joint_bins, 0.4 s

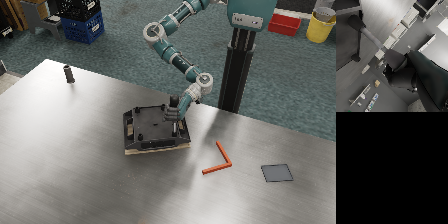R joints 60 34 -89 98 -11 -91 5, 622 -187 210, 42 -90 -15, 85 44 -27, 0, tips 36 65 102, 19 34 73, 5 33 74, -9 28 70, -21 27 70. Torso joints 762. Base. Camera 1330 145 1010, -65 -27 -71, -39 92 1

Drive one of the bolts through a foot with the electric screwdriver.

127 128 128 128 128 128 128 0 128 128 128 128 128 128 128 128 128 128 128 128 128 128 128 128 128 128 128
